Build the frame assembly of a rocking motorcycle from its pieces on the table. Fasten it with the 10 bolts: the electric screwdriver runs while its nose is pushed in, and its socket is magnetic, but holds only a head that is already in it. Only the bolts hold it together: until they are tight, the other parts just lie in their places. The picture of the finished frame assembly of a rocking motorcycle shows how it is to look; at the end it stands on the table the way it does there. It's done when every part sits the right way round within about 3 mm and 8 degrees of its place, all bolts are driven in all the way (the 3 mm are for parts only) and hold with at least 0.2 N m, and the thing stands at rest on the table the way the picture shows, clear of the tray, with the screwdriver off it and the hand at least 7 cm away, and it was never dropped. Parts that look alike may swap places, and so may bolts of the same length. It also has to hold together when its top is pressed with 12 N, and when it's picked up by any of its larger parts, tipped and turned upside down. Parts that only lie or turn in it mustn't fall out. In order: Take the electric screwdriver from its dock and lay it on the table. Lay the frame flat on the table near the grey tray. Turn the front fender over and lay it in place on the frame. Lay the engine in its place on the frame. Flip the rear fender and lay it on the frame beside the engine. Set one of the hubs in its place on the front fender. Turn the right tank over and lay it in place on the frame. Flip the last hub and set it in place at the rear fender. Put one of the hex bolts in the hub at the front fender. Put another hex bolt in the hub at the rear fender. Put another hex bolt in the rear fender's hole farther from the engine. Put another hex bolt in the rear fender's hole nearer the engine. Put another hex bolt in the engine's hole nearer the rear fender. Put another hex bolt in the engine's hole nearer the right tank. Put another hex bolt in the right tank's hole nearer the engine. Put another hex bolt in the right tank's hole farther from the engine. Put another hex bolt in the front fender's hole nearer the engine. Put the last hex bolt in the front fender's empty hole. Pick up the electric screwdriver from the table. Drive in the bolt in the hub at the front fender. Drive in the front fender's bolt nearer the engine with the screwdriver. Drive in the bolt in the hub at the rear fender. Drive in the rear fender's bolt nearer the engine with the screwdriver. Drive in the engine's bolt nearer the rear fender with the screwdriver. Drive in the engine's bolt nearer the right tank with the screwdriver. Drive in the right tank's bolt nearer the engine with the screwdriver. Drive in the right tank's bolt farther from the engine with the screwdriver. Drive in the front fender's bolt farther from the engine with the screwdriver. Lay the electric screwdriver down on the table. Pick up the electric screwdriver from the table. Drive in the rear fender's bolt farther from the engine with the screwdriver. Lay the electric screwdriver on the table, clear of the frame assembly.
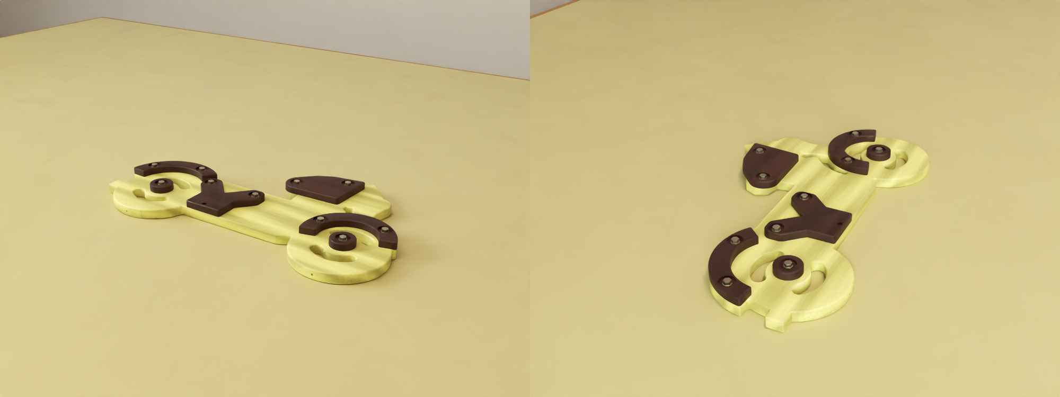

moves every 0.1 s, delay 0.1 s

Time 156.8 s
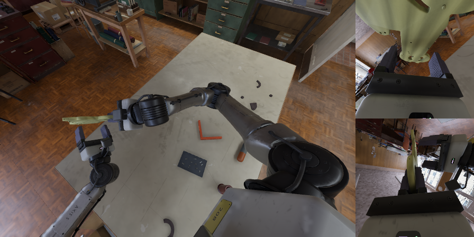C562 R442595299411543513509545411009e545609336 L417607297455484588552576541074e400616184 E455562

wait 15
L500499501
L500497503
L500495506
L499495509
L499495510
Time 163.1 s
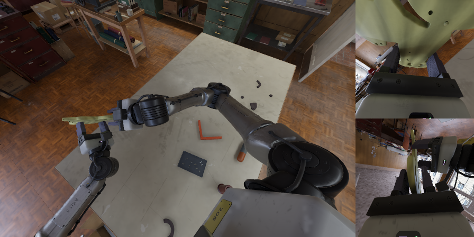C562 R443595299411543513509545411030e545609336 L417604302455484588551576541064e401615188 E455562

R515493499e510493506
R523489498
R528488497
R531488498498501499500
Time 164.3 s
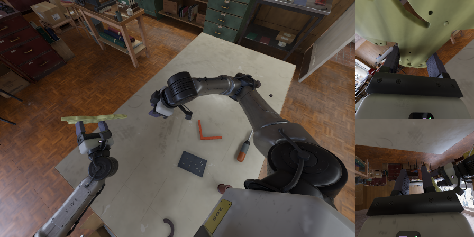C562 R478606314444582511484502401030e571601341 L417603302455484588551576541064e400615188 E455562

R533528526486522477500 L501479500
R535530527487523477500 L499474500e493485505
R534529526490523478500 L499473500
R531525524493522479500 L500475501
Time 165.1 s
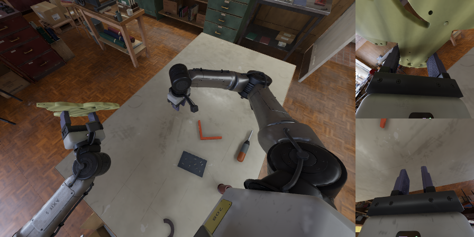C562 R501627333499600502431501427030e582598341 L417587302455484588551576541064e397607191 E455562

hold
hold
hold
hold
L500499500 B499499498
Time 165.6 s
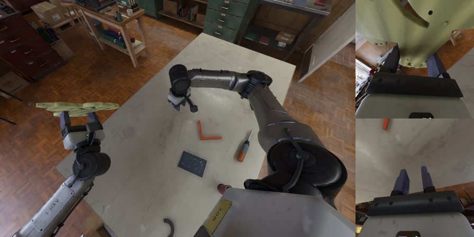C562 R502628333501600502430502428030e583597341 L417587302455484588551576541064e397606191 E455562

B496499492
B491499484
B485497475
B480495466
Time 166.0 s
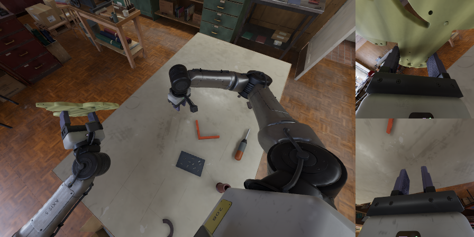C562 R501628333501600502430502428030e581598342 L417587302455484588551576541064e396606190 E455562

B476495458
B471493451
B466490444
B462487438
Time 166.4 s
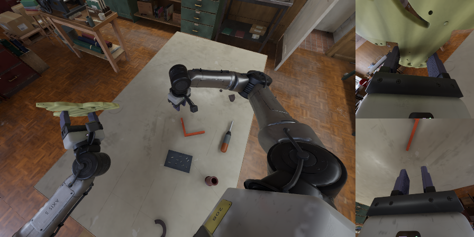C562 R501628333500600502430502428030e583598341 L417587302455484588551576541064e397606191 E455562

B459484432
B457481427
B454477422
B453473420
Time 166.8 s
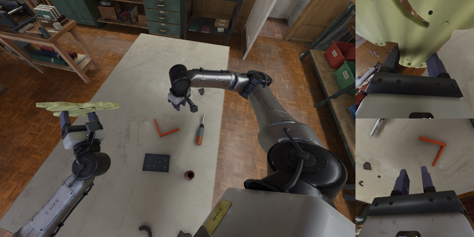C562 R502628333500600502430502428030e576598343 L417587302455484588551576541064e395606188 E455562

B453469418
B454466417
B456463416
B459460416
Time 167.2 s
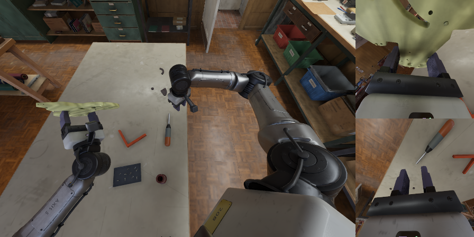C562 R502628333500600502430502428030e575597343 L417587302455484588551575541064e394606187 E455562

B463459418
B467458421
B471458424
B474460428
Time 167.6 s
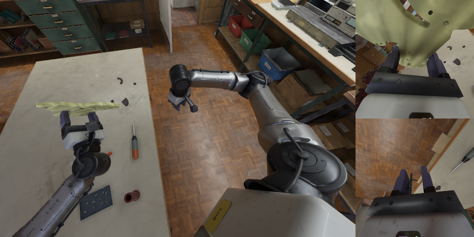C562 R502628333500600502430502428030e583597341 L417587302454484588551575541064e397606191 E455562

B479463433
B484465439
B487469446
B489473452
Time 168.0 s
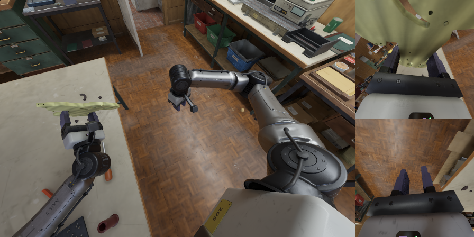C562 R502628333500600502430502428030e578597341 L417587302454484588551575541064e395607188 E455562

B493477460
B495482468
B496487477
B498492486
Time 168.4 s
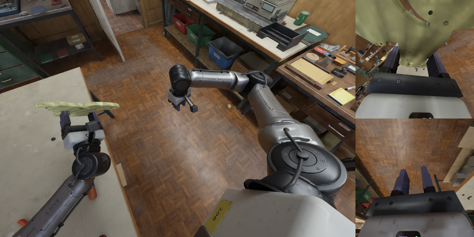C562 R502628334501600502430502428030e581598341 L417587302454484588551575541064e396607189 E455562

hold
hold
hold
hold
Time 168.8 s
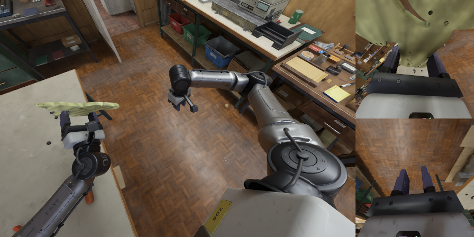C562 R502628333501600502430502428030e583598341 L417587302455484588551576541064e397606191 E455562

hold
hold
hold
hold
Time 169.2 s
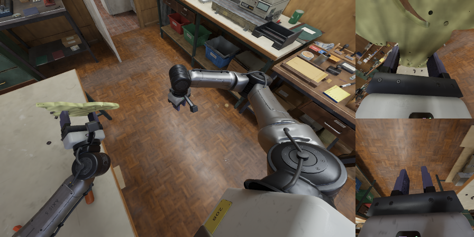C562 R502628333501600502430502428030e582597341 L417587302455484588551576541064e397606191 E455562

hold
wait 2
L500500500
R500504500 L500504500
R500511500e500511500 L500510500e500510500
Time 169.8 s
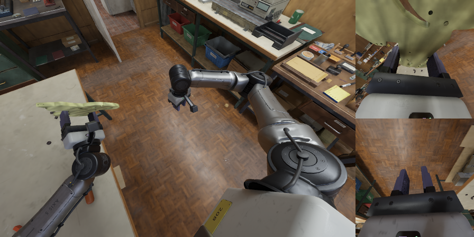C562 R502628333501600502430502428030e583598341 L417588302455484588552576541064e397607191 E455562

R500518500e500519500 L500517500e499518500
R500524500e499526501 L500523500e499525501
R500527500e500528501 L500527500e500528500
R500531500e500532501 L500531500e499532500
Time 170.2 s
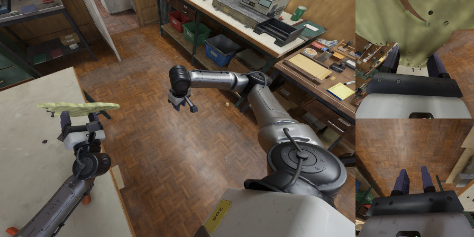C562 R502629333501600502430502428030e583597341 L417588302455484588552576541064e397606191 E455562

R500533500e500534502 L500533500e498534501
R500533500e500534503 L500533500e497535502
R500530500e499532504 L500530500e496534503
R500526500e499529506 L500526500e494530503
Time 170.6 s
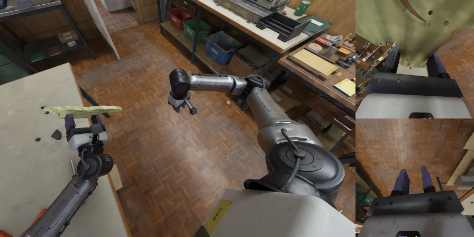C562 R502633333501600502430502428030e583600340 L417592302454484588551575541064e398609190 E455562

R500521500e499524507 L500521500e493525504
R500514500e499517507 L500514500e492518504
Re499509507 L500506500e493510504
R500501501
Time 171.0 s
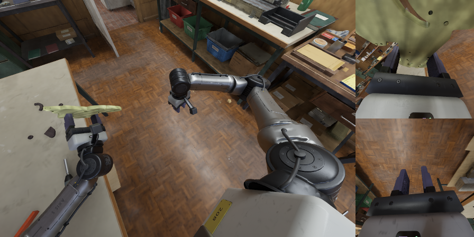C562 R502631333501600502430502428030e583600340 L417590302455484588552576541064e398608190 E455562

hold
hold
L499502500
hold
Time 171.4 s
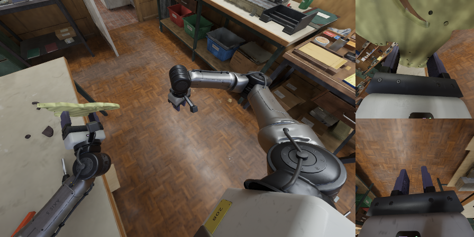C562 R502629333501600502430502428030e583598341 L417588302455484588552576541064e397607191 E455562

hold
hold
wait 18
E505500
E524502
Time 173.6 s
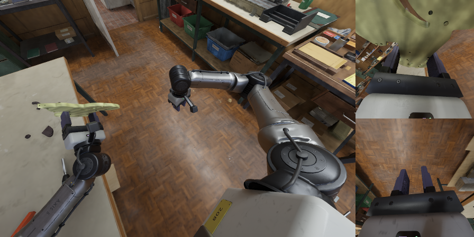C562 R502629333501600502430502428030e583598340 L417588302455484588552576540064e397607191 E455562

E553504
E586507
E616509
E639511
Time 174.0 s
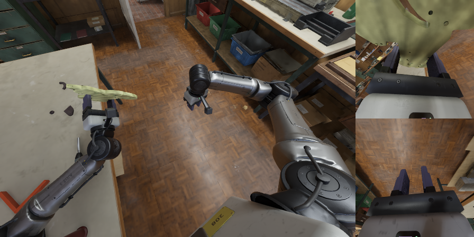C563 R525628331501600502416502447030e605598319 L435588320476484596560576527064e390607217 E469563

E652512
E655513
E646512
E626510
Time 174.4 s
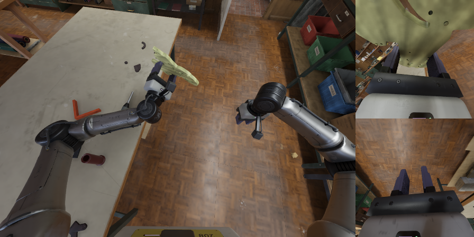C566 R578628298502600501400502507030e635597241 L499587343538484591564576487064e401606287 E505566

E598508
E563505
hold
hold
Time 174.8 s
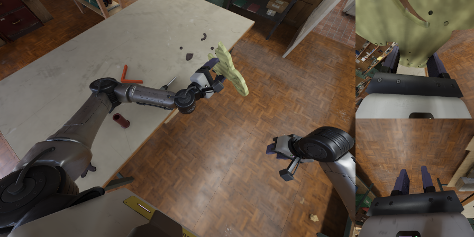C568 R597627263502600500411502546030e627597187 L543586335571484568554576462064e430605323 E529568

hold
hold
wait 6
L495501501499500501500
L489503503497499502500
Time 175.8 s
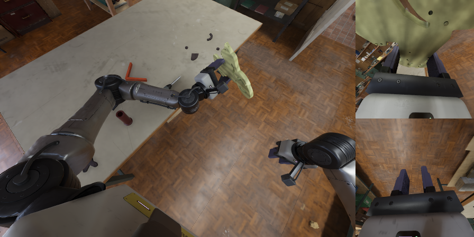C568 R597627260502600500413502549030e625597184 L545586334573484567553576461064e433605325 E530568

L477507507494499505500
L465510510491499507500
L456513513489498509500e455484501
L452515514488497510500
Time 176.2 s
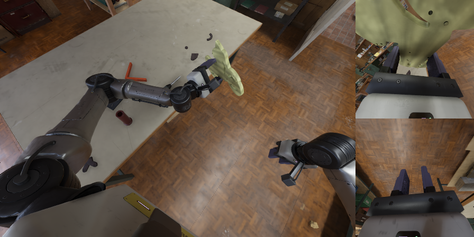C568 R598627260502600500413502549030e625597184 L533590338573497569547575454064e418601325 E530568

L451515515488497510500
L450513515488497510500e450474491
L451513514488497510500
L451513514488497510500
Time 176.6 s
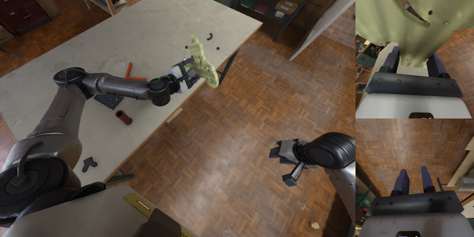C568 R598626260502600500413502549030e625596184 L515595343569517570539573444064e402593323 E530568

L452514513487497510500
R500500500 L452514512487496509500
L452515513488496510500
L451516514488496510500
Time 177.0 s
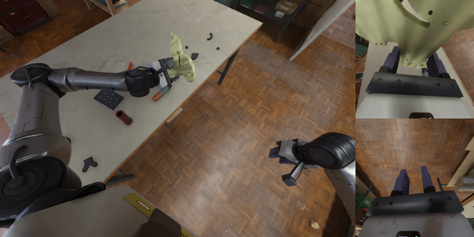C568 R597626260502600500413502549030e625596184 L492602349560542568532565431064e379581313 E530568

L451516513488496510500
L450515512488496510500
L450515512489496510500
L449515513489496510500
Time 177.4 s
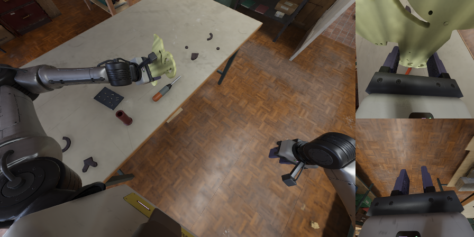C568 R597626260502600500413502549030e625596184 L470608355549562561527556422064e367574303 E530568

L450514513488496510500
L451513512488496511500
L451513512488495511500
L450513512488495510500
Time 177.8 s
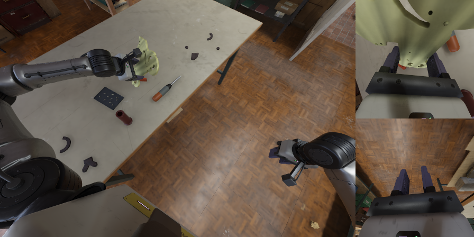C568 R597627260502600500413502549030e625596184 L451614360536577553524547415064e361570297 E530568

L449513512489495510500
L449513512489496510500
L449514511489496511500
L449514511489495511500
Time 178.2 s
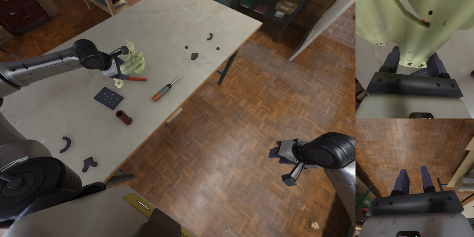C568 R597626260502600500413502549030e625596184 L430620365521589540523535409064e358568292 E530568

L448513511489495511500
L448512511489495511500
L448512511489495511500
L449512511489495511500
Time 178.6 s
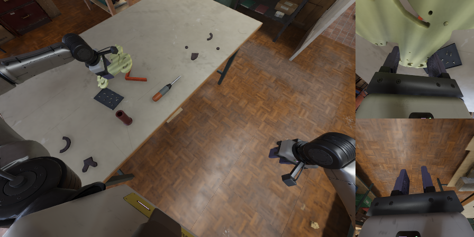C568 R597626260502600500413502549030e625596184 L405627370501597523525522406064e357568292 E530568

L449511511490495511500
L450511512490495512500
L450511513490495512500
L450510513490495512500
